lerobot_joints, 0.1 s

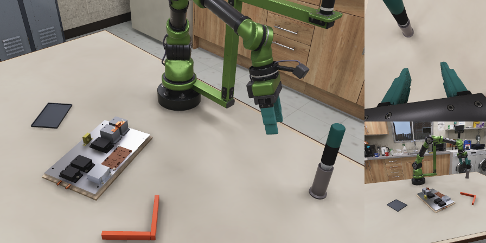R joints -44 28 40 84 -31 64 130, 131 508 224, -3 35 -94, 90 41 13, 57. Camera 781 890 757, -54 -60 -59, -74 67 0
{"j1.pos": -44.0, "j2.pos": 27.5, "j3.pos": 40.0, "j4.pos": 83.7, "j5.pos": -31.0, "j6.pos": 64.3, "j7.pos": 130.2, "grip.pos": 61}

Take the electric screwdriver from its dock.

{"j1.pos": -49.4, "j2.pos": 30.6, "j3.pos": 37.9, "j4.pos": 77.9, "j5.pos": -31.5, "j6.pos": 68.4, "j7.pos": 137.9, "grip.pos": 61}
